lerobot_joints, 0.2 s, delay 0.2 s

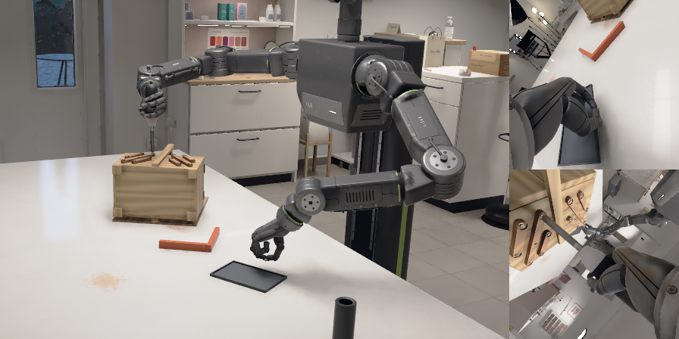R joints 77 69 -86 92 -20 52 3, 559 -230 292, 78 59 -22, -62 76 -18, 0, tips 13 39 102, 17 47 104, 5 28 97, -11 39 103, -24 40 91. L joints 6 59 -32 109 -119 44 165, 430 253 19, 0 0 -100, -73 69 0, 0, tips 15 -34 90, 16 -45 91, 5 -38 52, -9 -36 47, -18 -35 43. Torso joints 731. Base. Camera 1152 1483 622, -47 -84 -26, -88 48 4
{"right_j1.pos": 77.3, "right_j2.pos": 69.1, "right_j3.pos": -85.8, "right_j4.pos": 91.6, "right_j5.pos": -19.7, "right_j6.pos": 51.8, "right_j7.pos": 2.5, "right_grip.pos": 0, "right_thumb_x.pos": 13.4, "right_thumb_y.pos": 39.0, "right_thumb_z.pos": 102.0, "right_index_x.pos": 17.3, "right_index_y.pos": 47.2, "right_index_z.pos": 104.2, "right_middle_x.pos": 4.6, "right_middle_y.pos": 28.1, "right_middle_z.pos": 97.1, "right_ring_x.pos": -10.5, "right_ring_y.pos": 39.1, "right_ring_z.pos": 102.6, "right_little_x.pos": -23.7, "right_little_y.pos": 39.9, "right_little_z.pos": 91.2, "left_j1.pos": 6.4, "left_j2.pos": 58.6, "left_j3.pos": -31.7, "left_j4.pos": 109.0, "left_j5.pos": -119.3, "left_j6.pos": 44.3, "left_j7.pos": 165.3, "left_grip.pos": 0, "left_thumb_x.pos": 15.2, "left_thumb_y.pos": -33.9, "left_thumb_z.pos": 90.0, "left_index_x.pos": 16.3, "left_index_y.pos": -44.9, "left_index_z.pos": 91.0, "left_middle_x.pos": 5.5, "left_middle_y.pos": -37.9, "left_middle_z.pos": 52.3, "left_ring_x.pos": -8.5, "left_ring_y.pos": -35.8, "left_ring_z.pos": 46.9, "left_little_x.pos": -18.5, "left_little_y.pos": -34.8, "left_little_z.pos": 42.7, "t1.pos": 730.6, "forward.pos": 0.0, "left.pos": 0.0, "turn_left.pos": 0.0}

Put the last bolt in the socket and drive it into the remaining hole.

{"right_j1.pos": 77.6, "right_j2.pos": 69.1, "right_j3.pos": -85.9, "right_j4.pos": 91.5, "right_j5.pos": -20.0, "right_j6.pos": 51.9, "right_j7.pos": 3.0, "right_grip.pos": 0, "right_thumb_x.pos": 11.0, "right_thumb_y.pos": 50.5, "right_thumb_z.pos": 97.3, "right_index_x.pos": 16.8, "right_index_y.pos": 37.9, "right_index_z.pos": 100.9, "right_middle_x.pos": 4.9, "right_middle_y.pos": 26.7, "right_middle_z.pos": 96.7, "right_ring_x.pos": -10.5, "right_ring_y.pos": 39.0, "right_ring_z.pos": 102.6, "right_little_x.pos": -22.6, "right_little_y.pos": 37.8, "right_little_z.pos": 90.1, "left_j1.pos": 3.8, "left_j2.pos": 62.5, "left_j3.pos": -33.6, "left_j4.pos": 113.1, "left_j5.pos": -111.7, "left_j6.pos": 42.5, "left_j7.pos": 154.1, "left_grip.pos": 0, "left_thumb_x.pos": 16.0, "left_thumb_y.pos": -38.7, "left_thumb_z.pos": 87.6, "left_index_x.pos": 16.8, "left_index_y.pos": -40.3, "left_index_z.pos": 88.4, "left_middle_x.pos": 5.4, "left_middle_y.pos": -38.0, "left_middle_z.pos": 52.2, "left_ring_x.pos": -8.7, "left_ring_y.pos": -36.1, "left_ring_z.pos": 47.4, "left_little_x.pos": -18.2, "left_little_y.pos": -34.8, "left_little_z.pos": 42.7, "t1.pos": 730.7, "forward.pos": 0.0, "left.pos": -0.2, "turn_left.pos": 0.0}
